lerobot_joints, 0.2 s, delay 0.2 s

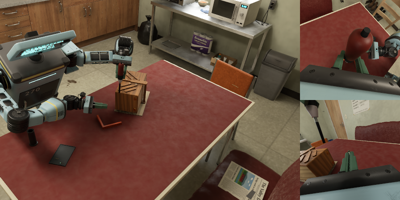R joints 114 7 -101 107 -9 -54 -83, 513 191 209, 68 73 -10, 73 -68 0, 2. L joints 107 63 -35 105 102 -94 -2, 511 310 369, 40 -50 -76, -74 -67 5, 33. Torso joints 359. Base. Camera 1482 -586 1174, -51 63 -59, 73 68 8
{"right_j1.pos": 113.9, "right_j2.pos": 6.8, "right_j3.pos": -101.1, "right_j4.pos": 106.8, "right_j5.pos": -9.2, "right_j6.pos": -54.0, "right_j7.pos": -82.6, "right_grip.pos": 2, "left_j1.pos": 107.2, "left_j2.pos": 62.6, "left_j3.pos": -34.7, "left_j4.pos": 105.0, "left_j5.pos": 102.2, "left_j6.pos": -93.5, "left_j7.pos": -2.4, "left_grip.pos": 30, "t1.pos": 358.6, "forward.pos": 0.0, "left.pos": 0.0, "turn_left.pos": 0.0}

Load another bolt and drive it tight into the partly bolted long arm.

{"right_j1.pos": 113.9, "right_j2.pos": 6.8, "right_j3.pos": -101.1, "right_j4.pos": 106.8, "right_j5.pos": -9.2, "right_j6.pos": -54.0, "right_j7.pos": -82.6, "right_grip.pos": 0, "left_j1.pos": 110.3, "left_j2.pos": 53.4, "left_j3.pos": -38.0, "left_j4.pos": 113.2, "left_j5.pos": 91.4, "left_j6.pos": -88.9, "left_j7.pos": 13.3, "left_grip.pos": 21, "t1.pos": 358.7, "forward.pos": 0.0, "left.pos": 0.0, "turn_left.pos": 0.0}
